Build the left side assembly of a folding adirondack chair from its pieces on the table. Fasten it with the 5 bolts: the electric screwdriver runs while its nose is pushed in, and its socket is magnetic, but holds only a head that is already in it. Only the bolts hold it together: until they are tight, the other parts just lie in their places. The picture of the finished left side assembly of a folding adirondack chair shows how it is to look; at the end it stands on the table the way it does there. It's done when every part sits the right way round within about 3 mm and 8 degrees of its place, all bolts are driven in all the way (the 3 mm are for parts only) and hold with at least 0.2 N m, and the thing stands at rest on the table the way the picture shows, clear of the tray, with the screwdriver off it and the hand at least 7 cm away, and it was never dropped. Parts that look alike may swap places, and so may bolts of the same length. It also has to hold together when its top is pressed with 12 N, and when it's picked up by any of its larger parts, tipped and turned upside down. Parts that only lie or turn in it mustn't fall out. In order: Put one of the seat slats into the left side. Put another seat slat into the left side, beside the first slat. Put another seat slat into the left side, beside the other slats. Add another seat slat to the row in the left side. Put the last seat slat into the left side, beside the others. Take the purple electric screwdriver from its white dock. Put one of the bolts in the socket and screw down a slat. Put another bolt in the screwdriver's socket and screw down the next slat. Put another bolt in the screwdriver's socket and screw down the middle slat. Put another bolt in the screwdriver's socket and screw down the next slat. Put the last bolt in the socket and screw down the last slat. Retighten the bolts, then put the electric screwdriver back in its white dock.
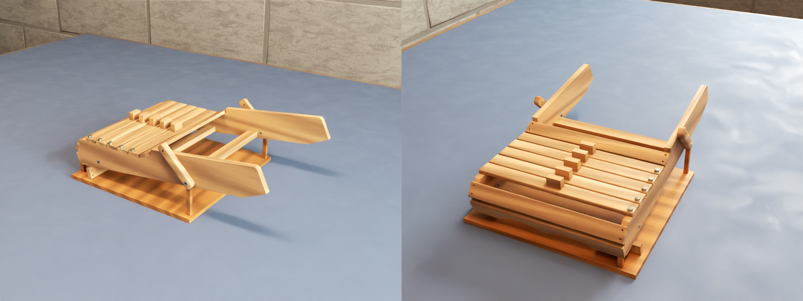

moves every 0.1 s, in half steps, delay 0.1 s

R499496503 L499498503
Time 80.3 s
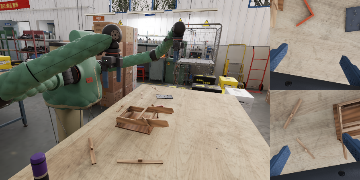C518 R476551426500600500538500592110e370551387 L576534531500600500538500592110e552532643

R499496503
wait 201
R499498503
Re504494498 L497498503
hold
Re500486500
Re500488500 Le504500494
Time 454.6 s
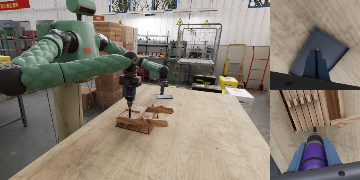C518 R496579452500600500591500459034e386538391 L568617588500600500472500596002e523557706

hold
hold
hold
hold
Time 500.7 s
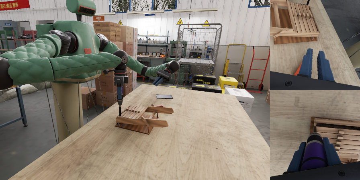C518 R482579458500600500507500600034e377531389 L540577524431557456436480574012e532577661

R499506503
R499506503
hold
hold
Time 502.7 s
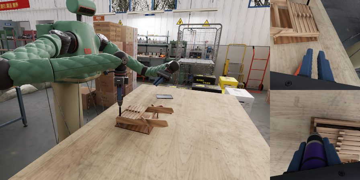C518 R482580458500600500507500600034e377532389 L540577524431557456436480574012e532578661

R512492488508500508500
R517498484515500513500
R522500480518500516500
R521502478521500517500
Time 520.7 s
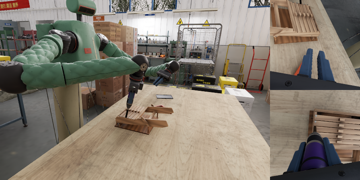C518 R497580447479595523509479597034e389535391 L540577524431557456436480574012e532577661

R514502487515500515500
R509498491514500511500
R505492496510500507500
R502486499
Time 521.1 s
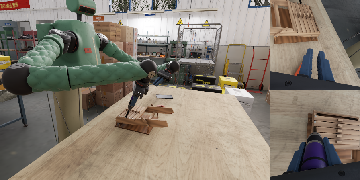C518 R500581444469589534511468594034e394537392 L540577524431557456436480574012e532577662

R498480505496500495500
R493472514484500488500
R486464524472500475500
R480458533460500463500
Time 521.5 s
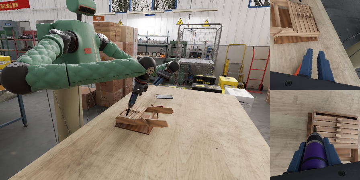C518 R499578446474593528510474596034e394536391 L540577524431557456436480574012e532577662

R477460537458500460500
R482466530467500469500
R491478519481500482500
R498488510492500492500
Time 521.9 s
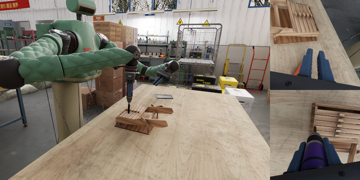C518 R495571452499600501506499600034e387530389 L540577524431557456436480574012e532577662

hold
hold
hold
R497494503497500499500
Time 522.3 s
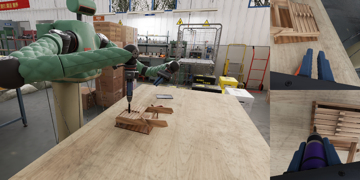C518 R496571452500600501506499600034e387530389 L540577523431557456436480574012e532577661

hold
hold
hold
hold
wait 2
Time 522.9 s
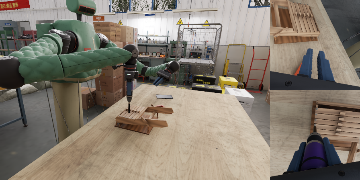C518 R495571452500600500506500600034e387530389 L540577524431557456436480574012e532577661

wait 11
R499496503
R499504503
R496516502
R496522502
R499522503
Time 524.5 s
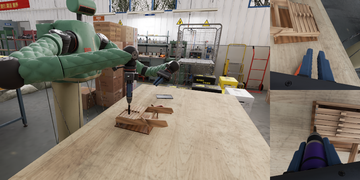C518 R495574452500600500506500600034e386531390 L540577524431557456436480574012e532577661

R499516503
R499512503
R499506503
R499506503
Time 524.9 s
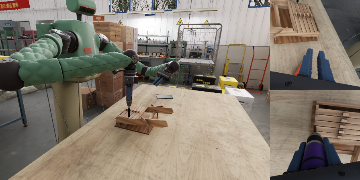C518 R495578452500600500506500600034e386533390 L540577524431557456436480574012e532577661

R499504503
R499506503
R499508503
R499508503
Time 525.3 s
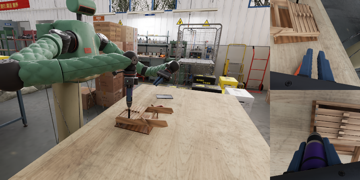C518 R495579452500600500506500600034e386533390 L540577524431557456436480574012e532577661

R499506503
hold
R499504503
hold
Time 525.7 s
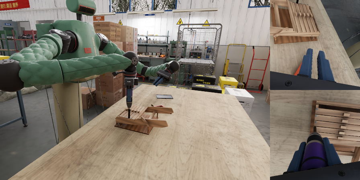C518 R495580452500600499506501600034e386533390 L540577524431557456436480574012e532577661

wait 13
R500500500
R501492497
R506490493503500503500
R514494487509500509500
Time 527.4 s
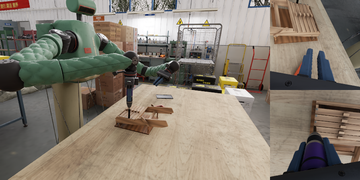C518 R496579452499600501506499600034e386533390 L540577524431557456436480574012e532577661

R520498480515500513500
R522500480518500516500
R523502477521500517500
R523504477520500520500e541510508
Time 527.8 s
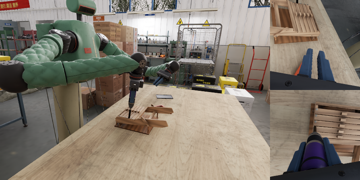C518 R499579448486598514507487599034e390534391 L540577524431557456436480574012e532577661

R521504478521500519500
R519504483518500516500
R514502487517502514500
R509498491514500511500
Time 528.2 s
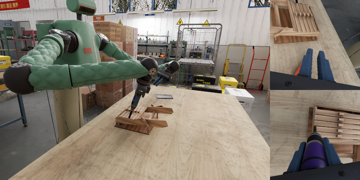C518 R503581443473592529510473596033e396536392 L540577524431557456436480574012e532577661

R505492496510500507500
R500486500
R497478508494500496500
R494470516483500486500
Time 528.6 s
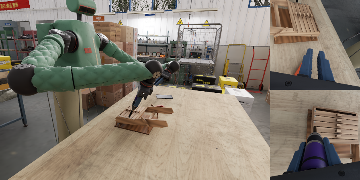C518 R504580442470589533511469594034e398537392 L540577524431557456436480574012e531577662

R487462525469500474500
R478458534460500463500
R477458537459500461500
R482468530467500469500
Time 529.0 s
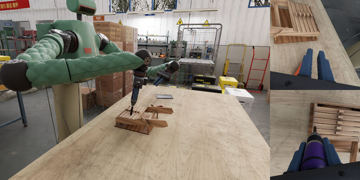C518 R501573447489599512507489599034e394533391 L540577524431557456436480574012e531577662

R493482518481500482500
hold
R499494503
R499494503500500500500
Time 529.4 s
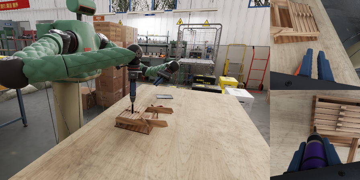C518 R500571450500600500506500600034e390531390 L540577524431557456436480574012e532577661

hold
hold
hold
hold
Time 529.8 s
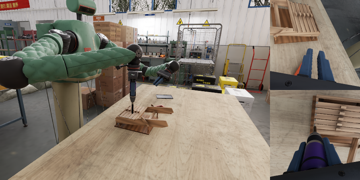C518 R500571450500600500506500600034e390530390 L540577524431557456436480574012e532577662

hold
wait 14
R498502501
R498514501
R498522501
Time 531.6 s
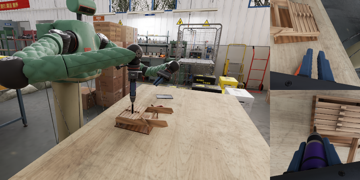C518 R500572450500600500506500600034e390531390 L540577524431557456436480574012e532577662

R498524501
R498518501
R499514503
R499508503
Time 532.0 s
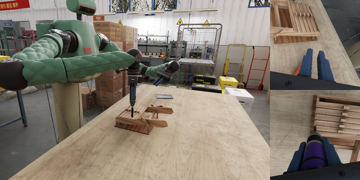C518 R500577450500600500506500600034e389532390 L540577524431557456436480574012e532577661

R499506503
R499504503
R499506503
R499508503
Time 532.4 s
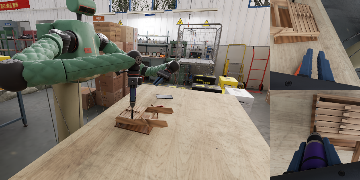C518 R500579450500600500506500600034e389533390 L540577524431557456436480574012e532577661

R499510503
R499510503
hold
hold
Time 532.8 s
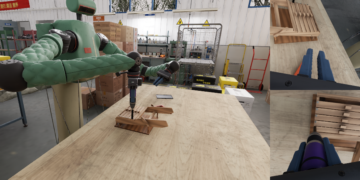C518 R500580450500600500506500600034e389534390 L540577524431557456436480574012e532577661

hold
R497504503
hold
hold
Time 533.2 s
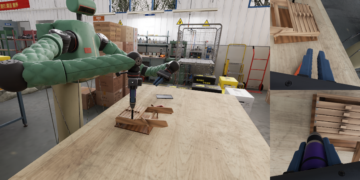C518 R500580450500600500506500600034e389534390 L540577524431557456436480574012e532577661

hold
hold
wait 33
R496500502
R494494501
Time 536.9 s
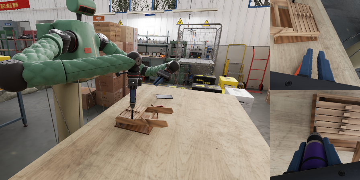C518 R500580450500600500506500600034e389534390 L540577524431557456436480574012e532577661

R490492498501500497500
R482494493504500489500
R473498488508500483500
R468500486512500477500
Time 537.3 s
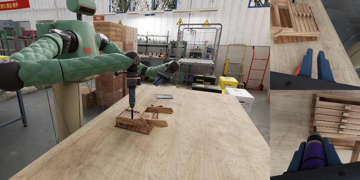C518 R499579449505600502506497600034e384532390 L540577524431557456436480575012e532577661

R465502485511500475500
R466504487511500475500
R470504487511500475500
R473504488512500477500
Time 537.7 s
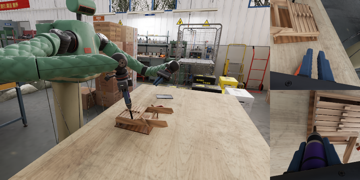C518 R493580446525596512505486599034e364527389 L540577524431557456436480574012e532577662

R476502491511500480500
R482498495508500483500
R490492498505500487500
R496488500
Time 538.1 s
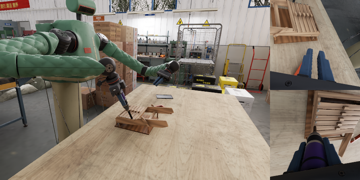C518 R489581444539590520502478597034e349521390 L540577524431557456436480574012e532577662

R496482502
R496466502502500499500
R493452490503502501500
R483442471502506504500
